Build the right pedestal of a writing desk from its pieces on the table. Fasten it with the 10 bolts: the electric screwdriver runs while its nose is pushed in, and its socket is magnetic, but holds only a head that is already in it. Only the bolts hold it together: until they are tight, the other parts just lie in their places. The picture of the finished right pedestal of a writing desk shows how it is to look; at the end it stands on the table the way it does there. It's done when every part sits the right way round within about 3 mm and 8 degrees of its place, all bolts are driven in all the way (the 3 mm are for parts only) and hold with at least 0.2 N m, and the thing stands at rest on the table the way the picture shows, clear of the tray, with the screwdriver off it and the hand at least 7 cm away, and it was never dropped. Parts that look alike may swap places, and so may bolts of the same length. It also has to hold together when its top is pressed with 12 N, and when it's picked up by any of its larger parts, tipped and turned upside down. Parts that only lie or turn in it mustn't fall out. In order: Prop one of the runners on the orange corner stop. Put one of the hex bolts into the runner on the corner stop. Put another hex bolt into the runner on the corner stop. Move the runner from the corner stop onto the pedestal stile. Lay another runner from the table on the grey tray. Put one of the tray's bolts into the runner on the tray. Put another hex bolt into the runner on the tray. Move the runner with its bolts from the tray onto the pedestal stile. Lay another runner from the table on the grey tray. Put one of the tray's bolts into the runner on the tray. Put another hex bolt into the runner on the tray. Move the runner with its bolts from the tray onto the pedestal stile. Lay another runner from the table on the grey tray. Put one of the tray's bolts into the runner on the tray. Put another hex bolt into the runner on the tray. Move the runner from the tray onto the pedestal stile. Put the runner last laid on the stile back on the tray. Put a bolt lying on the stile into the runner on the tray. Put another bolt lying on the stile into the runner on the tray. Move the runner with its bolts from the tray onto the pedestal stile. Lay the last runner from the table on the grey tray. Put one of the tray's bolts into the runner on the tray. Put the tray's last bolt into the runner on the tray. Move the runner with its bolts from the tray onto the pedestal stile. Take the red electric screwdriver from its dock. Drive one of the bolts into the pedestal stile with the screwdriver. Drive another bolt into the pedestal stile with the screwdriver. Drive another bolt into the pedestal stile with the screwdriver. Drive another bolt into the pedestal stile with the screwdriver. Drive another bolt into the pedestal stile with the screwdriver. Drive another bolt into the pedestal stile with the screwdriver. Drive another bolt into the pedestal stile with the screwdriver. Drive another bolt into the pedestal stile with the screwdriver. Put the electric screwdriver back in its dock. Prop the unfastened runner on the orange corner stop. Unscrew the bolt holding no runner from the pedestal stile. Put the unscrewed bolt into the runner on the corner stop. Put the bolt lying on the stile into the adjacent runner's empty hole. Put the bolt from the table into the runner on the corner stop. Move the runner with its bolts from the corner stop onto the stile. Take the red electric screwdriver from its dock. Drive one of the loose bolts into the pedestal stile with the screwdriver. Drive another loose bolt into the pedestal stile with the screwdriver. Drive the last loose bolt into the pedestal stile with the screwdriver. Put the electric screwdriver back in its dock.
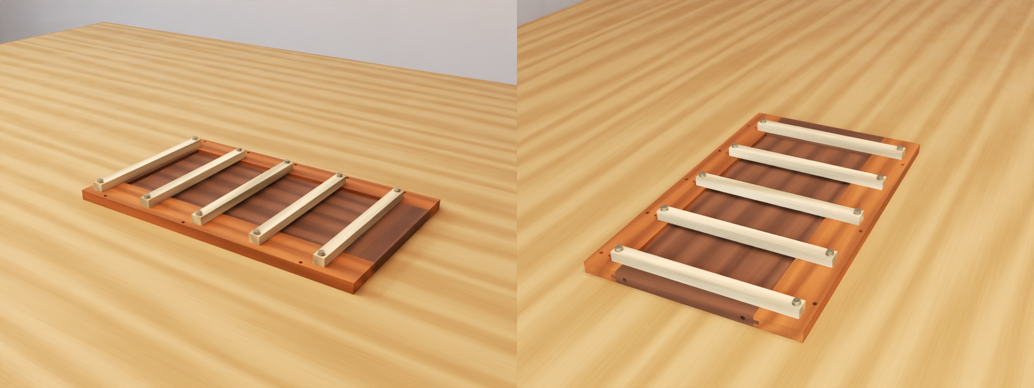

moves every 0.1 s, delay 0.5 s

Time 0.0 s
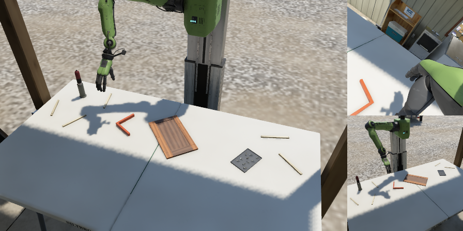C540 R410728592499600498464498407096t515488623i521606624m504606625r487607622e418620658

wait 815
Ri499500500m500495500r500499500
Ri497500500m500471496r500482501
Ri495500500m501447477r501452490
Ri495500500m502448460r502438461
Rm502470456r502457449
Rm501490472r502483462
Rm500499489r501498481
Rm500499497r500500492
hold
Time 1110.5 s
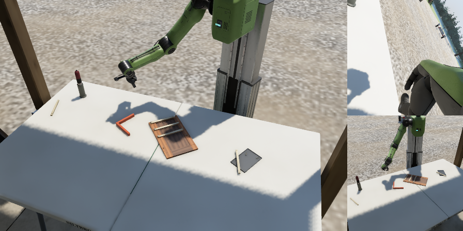C540 R439763635535593506466507594002t517535607i518560608m506544574r490540566e494697646

R498500508502502501500 B500500556
R495501512502503501500 B500500546
R493502515503503502500 B500500535
R492502518503504502500 B500500522
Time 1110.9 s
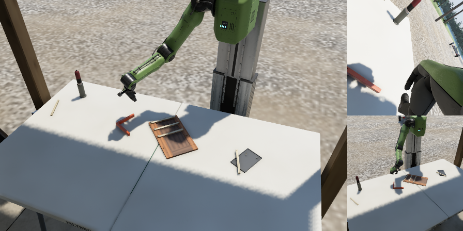C540 R443763593533594512440511579002t517535607i518560608m506544574r490540566e493698618

R491503520504504502500 B500500509
R491503521504504502500
R492502517503503502500
R495502510502502502500
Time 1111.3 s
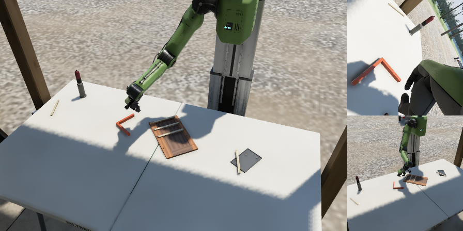C540 R449763574530594519430508571002t517535607i518560608m506544574r490540566e493697606

R498501504
hold
R501499500500500500500
hold
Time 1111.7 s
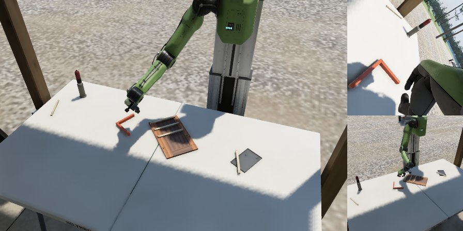C540 R446764579527593523432501573002t517535607i518560608m506544574r490540566e492697607

hold
hold
hold
hold
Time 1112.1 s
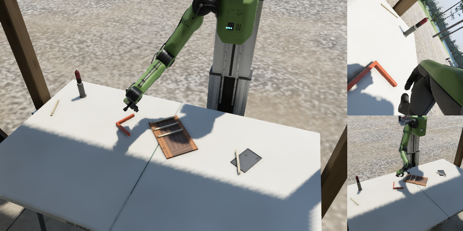C540 R445764581526593524433500574002t517535607i518560608m506544574r490540566e492697608

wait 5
R502500499501498498500
R504500498501495495500
R507500497502492492500
R509500496502489490500
R510500496502488489500
R511500497503487488500
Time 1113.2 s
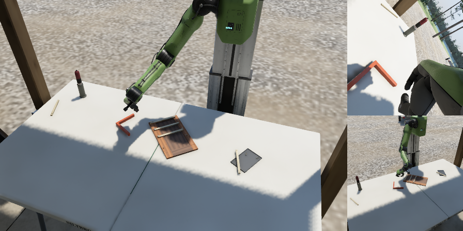C540 R445764580527593525432500574002t517535607i518560608m506544574r490540566e492697607

R511500497503486487500
R510501496502486487500
R510501496502487487500
R511501496502487488500
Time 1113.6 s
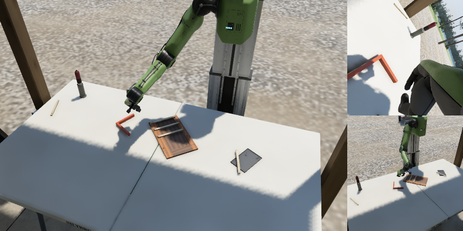C540 R449764579536588532423509563002t517535607i518560608m506544574r490540566e493697606

R511501496502486488500
R511500496502486487500
R511500496502486487500
R511501496501486488500
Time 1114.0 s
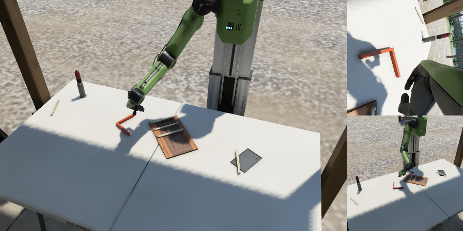C540 R453764578543580542415521548002t517535607i518560608m506544574r490540566e494697605

R511501496501486488500
R511500496501487488500
R511500495501487488500
R511501496501486488500
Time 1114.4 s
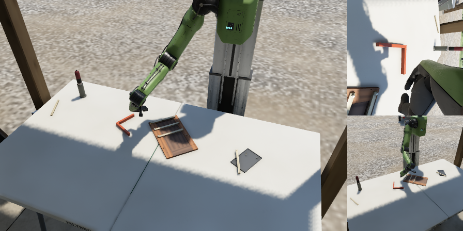C540 R459764577548568555412539529002t517535607i518560608m506544574r490540566e496698602

R511501496501486487500
R511500496501486488500
R511500496500486488500
R511501496500486488500
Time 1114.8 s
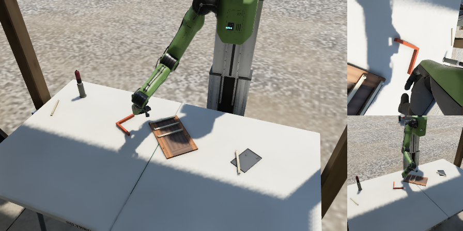C540 R464764576547558566417554512002t517535607i518560608m506544574r490540566e498699601

R511501496501486488500
R511500495501486488500
R511500495500486488500
R511500496500486488500
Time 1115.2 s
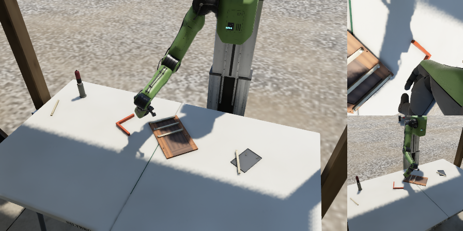C540 R468764575541549577428569495002t517535607i518560608m506544574r490540566e500700599

R510500497501486488500
R510501497501486487500
R511501496500486487500
R511501496500486488500
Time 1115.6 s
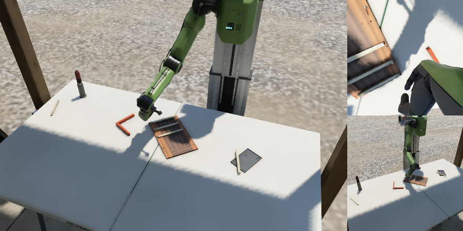C540 R473764573532542585444581482002t517535607i518560608m506544574r490540566e502700597

R510500497500486488500
R511500497500486488500
R511500496500486488500
R510501497501486487500
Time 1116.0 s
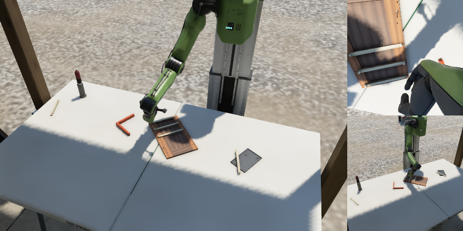C540 R477764572520536591466590473002t517535607i518560608m506544574r490540566e505701595

R511501496501487487500
R511500495500487488500
R510500496500486488500
R510500497500486487500
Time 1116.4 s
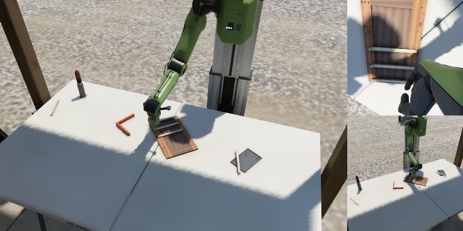C540 R481764571508533594486594468002t517535607i518560608m506544574r490540566e507702594

R510500496500486487500
R510500496500487487500
R511500496500487487500
R510500496500487487500
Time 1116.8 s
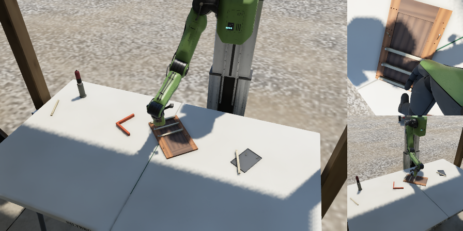C540 R485764569493533594514594469002t517535607i518560608m506544574r490540566e511702591

R510501496500487487500
R511501496500487487500
R513501495501488486500
R513502494503489486500
